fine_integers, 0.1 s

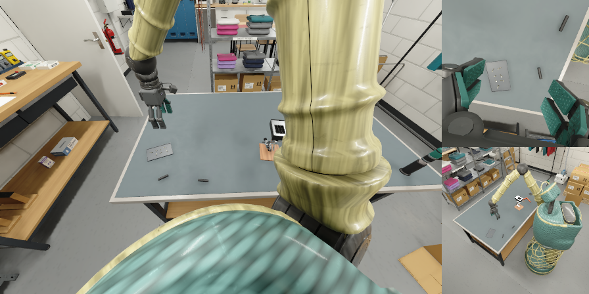R 670 -129 293, 1 0 -100, -80 59 0, 94. Base. Head -35 49. Camera 114 -44 695, 53 -37 -76, -57 -82 0
67045,-12895,29337,-14123,27986,-15,9359,0,0,0,-6072,8626

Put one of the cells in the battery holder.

66556,-11716,28115,-16059,26699,311,9760,-6,0,-6,-6053,8627
